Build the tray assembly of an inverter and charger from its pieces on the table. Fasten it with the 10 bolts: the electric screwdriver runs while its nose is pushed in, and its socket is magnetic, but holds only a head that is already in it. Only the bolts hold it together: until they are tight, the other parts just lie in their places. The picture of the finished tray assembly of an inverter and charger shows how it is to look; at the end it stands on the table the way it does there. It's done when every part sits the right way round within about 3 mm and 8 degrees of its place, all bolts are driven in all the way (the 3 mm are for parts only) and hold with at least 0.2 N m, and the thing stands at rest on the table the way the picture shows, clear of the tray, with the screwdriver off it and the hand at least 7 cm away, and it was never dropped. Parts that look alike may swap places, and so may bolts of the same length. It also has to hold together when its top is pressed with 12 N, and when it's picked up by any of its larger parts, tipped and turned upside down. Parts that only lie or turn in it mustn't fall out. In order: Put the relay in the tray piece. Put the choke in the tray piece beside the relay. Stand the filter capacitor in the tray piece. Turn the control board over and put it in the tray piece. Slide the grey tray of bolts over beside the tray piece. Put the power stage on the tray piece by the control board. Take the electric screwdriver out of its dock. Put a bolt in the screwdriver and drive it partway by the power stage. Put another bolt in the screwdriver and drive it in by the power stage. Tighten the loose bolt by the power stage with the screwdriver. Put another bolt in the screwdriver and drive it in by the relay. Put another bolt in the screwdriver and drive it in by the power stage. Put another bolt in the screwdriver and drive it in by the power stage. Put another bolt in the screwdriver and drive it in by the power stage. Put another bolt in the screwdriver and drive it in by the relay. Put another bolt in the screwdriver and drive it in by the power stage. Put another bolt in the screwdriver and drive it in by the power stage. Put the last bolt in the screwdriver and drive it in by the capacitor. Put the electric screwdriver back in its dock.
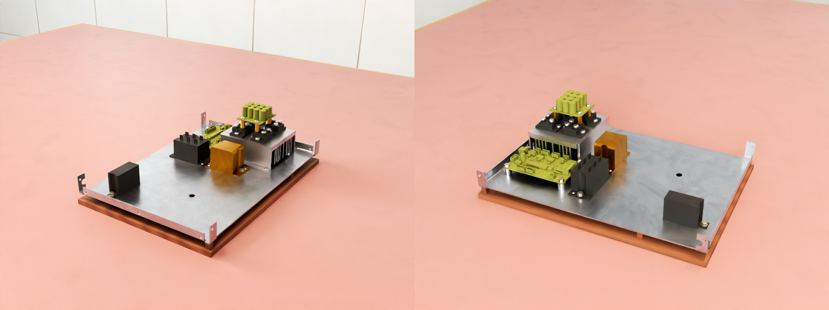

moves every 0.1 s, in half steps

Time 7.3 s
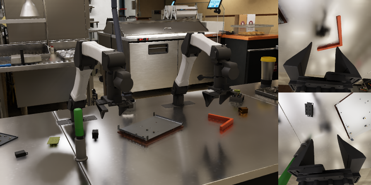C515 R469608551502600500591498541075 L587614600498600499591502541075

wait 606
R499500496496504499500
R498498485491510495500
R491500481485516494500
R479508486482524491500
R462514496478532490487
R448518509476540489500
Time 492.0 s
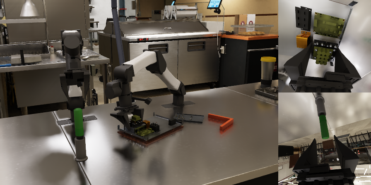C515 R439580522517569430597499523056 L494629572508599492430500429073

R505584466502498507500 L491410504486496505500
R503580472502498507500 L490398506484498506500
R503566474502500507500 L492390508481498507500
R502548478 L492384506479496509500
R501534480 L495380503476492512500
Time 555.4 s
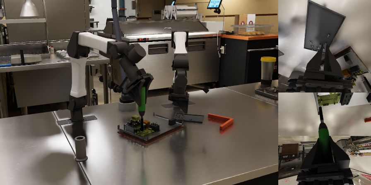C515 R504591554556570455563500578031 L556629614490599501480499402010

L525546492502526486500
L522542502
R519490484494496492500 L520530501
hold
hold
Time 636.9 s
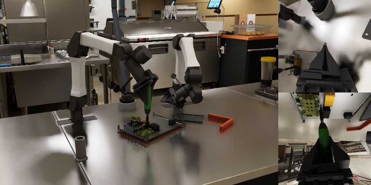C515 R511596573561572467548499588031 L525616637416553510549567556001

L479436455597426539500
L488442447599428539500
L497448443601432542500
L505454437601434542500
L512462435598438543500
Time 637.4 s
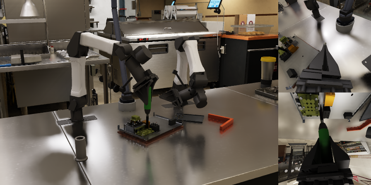C515 R511596573561572467548499588031 L524608628406534497510535593001

L514468440590446541500
L517472446579454538500
L510472461560466531500
L501466475539478523500
L495466488525486515500
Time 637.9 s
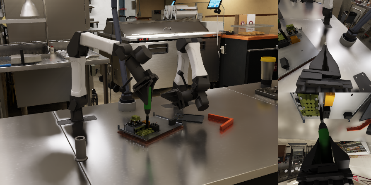C515 R511596573561572467548499588031 L526604621403522487487502599001

L493470494
hold
hold
L496488499505496505500
L499494498501498502500
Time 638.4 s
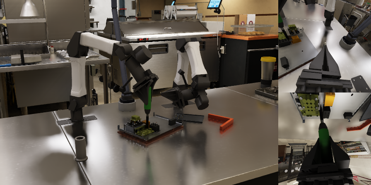C515 R511596573561572467548499588031 L526603620403521486485499599001

L499496498499498502500
hold
hold
hold
L499496498
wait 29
R512486480
R512476485494502492500
R511468491495500488500
R501484498497500495500
R488508507501500502500
R476540512507500514500
R466572518512500526500
R459586520514500533500
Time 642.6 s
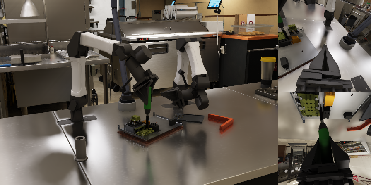C515 R511596573561572468547499588031 L526603620403521486485499599001

R453594520517500538500
R451596520
hold
R451588520
hold
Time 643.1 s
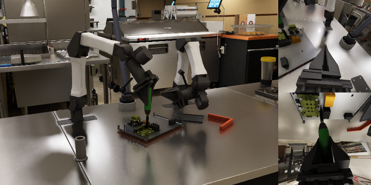C515 R511597573561573469547498588031 L526603620403521486485499599001

R452586518
hold
hold
R454580518514500533500
R468542512507500521500
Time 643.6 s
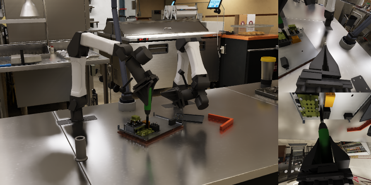C515 R511597573561573468547499588031 L526603620403521486485499599001

R482498504501500504500
R495466496495500495500
R506444491492500485500
R508444492492500485500
R510446492
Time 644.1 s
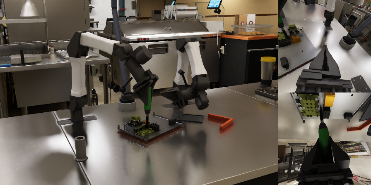C515 R511595573561572467548499588031 L526603620403521486485499599001

hold
hold
hold
hold
hold
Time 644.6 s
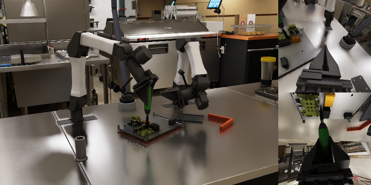C515 R511595573561572467548499588031 L526603620403521486485499599001

hold
hold
hold
hold
hold
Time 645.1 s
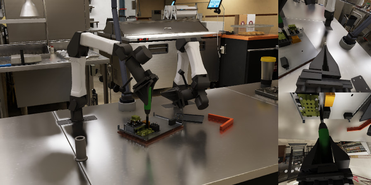C515 R511595573561572467548499588031 L526603620403521486485499599001

hold
hold
hold
hold
hold
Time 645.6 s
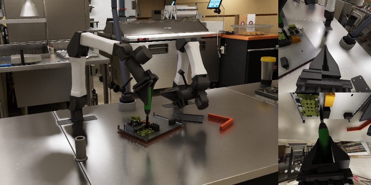C515 R511595573561572467548499588031 L526603620403521486485499599001

hold
hold
hold
hold
hold
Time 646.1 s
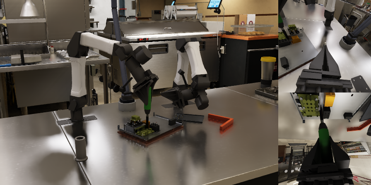C515 R511595573561572467548499588031 L526603620403521486485499599001

hold
hold
hold
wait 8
R507462496495500488500
R498496499500500500500
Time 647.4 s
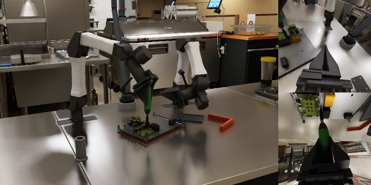C515 R511595573561572467548499588031 L526603620403521486485499599001

R488528507505500512500
R475556514511500522500
R464576519514500531500
R452592522517500538500
R446598525518500542500
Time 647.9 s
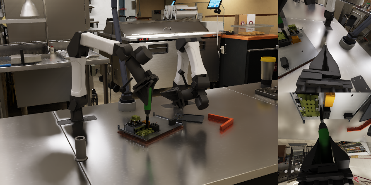C515 R511597574561573469547498588031 L526603620403521486485499599001

R444598524
R442594522
hold
hold
R444592522
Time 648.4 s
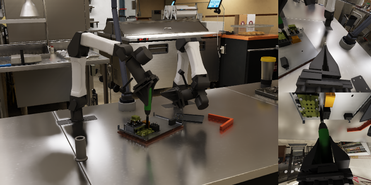C515 R511597573561573469547498588031 L526603620403521486485499599001

hold
hold
hold
R445590520
hold
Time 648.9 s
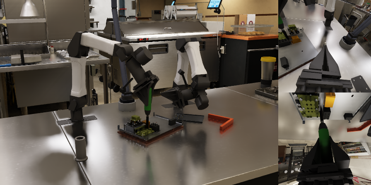C515 R511598573561573469547498588031 L526603620403521486485499599001

hold
hold
R447588521
hold
hold
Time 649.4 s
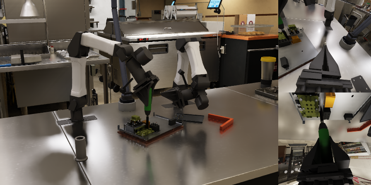C515 R511598573560573469547498588031 L526603620403521486485499599001

hold
R447586521
R447584521
hold
R447584521517500538500
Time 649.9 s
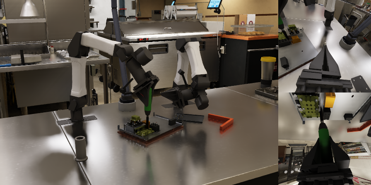C515 R511598573560573469547498588031 L526603620403521486485499599001

hold
R449584521
hold
hold
hold
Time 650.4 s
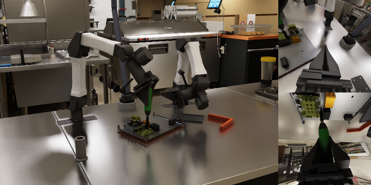C515 R511598573561573469546499589031 L526603620403521486485499599001

hold
hold
hold
hold
hold
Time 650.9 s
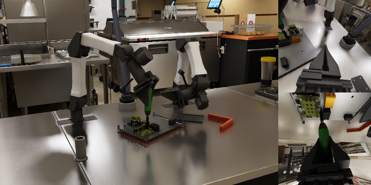C515 R511598573561573469546499589031 L526603620403521486485499599001

hold
hold
hold
hold
hold
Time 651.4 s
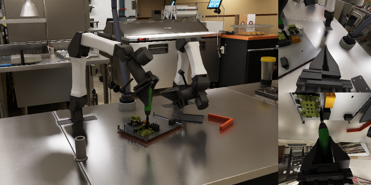C515 R511598573561573469546499589031 L526603620403521486485499599001

hold
hold
hold
hold
R456564517512502530500
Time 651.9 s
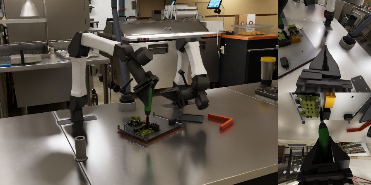C515 R511598573560573469546499589031 L526603620403521486485499599001

R472528513505500514500
R488488505499500498500
R505452497494500484500
R516430494490500475500
R520420495488500470500
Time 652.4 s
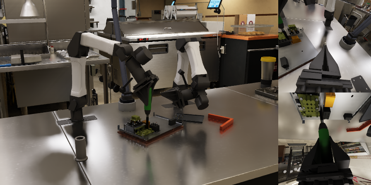C515 R511596573561572468546500589031 L526603620403521486485499599001

R518416496488500468500
R508416500
R502426501490500475500
R501450498497500487500
R499470489501504496500
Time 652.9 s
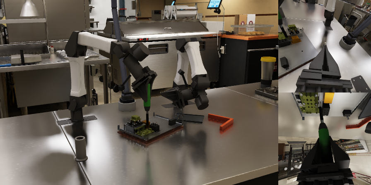C515 R510592573564569467547499589031 L526603620403521486485499599001

R497470474502510501500
R494452453501520498500
R489436425497528495500
R484434405496534493500
R483442394492534490500
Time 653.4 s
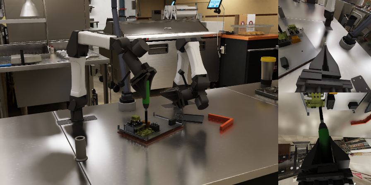C515 R508586565560569461555499584031 L526603620403521486485499599001

R485466403492528490500
R493500428494516492500
R505520452495506495500
R513526468
R516528478496498493500
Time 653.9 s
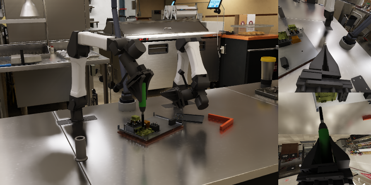C515 R504588555556570456562499578031 L526603620403521486485499599001

R516522479
R516508478494498492500
R518498478
hold
hold
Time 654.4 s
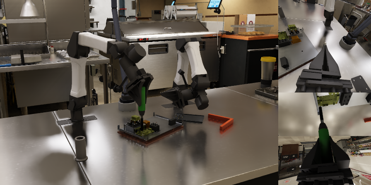C515 R504591555556570456563499578031 L526603620403521486485499599001

hold
hold
hold
R519492484
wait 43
R522490481
R522492479
R523492477
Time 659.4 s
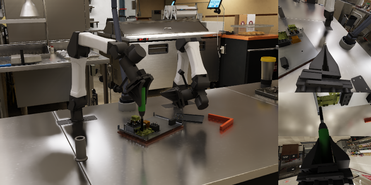C515 R504592554555571456563499578031 L526603620403521486485499599001

R523492475
R523490475
R525488476
hold
hold
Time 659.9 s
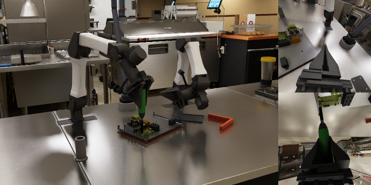C515 R504593553555571456563500578031 L526603620403521486485499599001

hold
hold
hold
R524482482
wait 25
R526482480
R528484481
R531484479
R531484479
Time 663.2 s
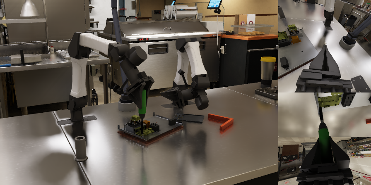C515 R504594553554572456563500578031 L526603620403521486485499599001

R532482480
hold
R532478482
hold
R532478482
R532478482
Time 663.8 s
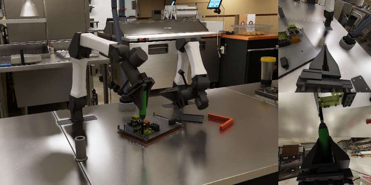C515 R505595553554572456563500578031 L526603620403521486485499599001

R534478482
hold
R531478484
R531478484
hold
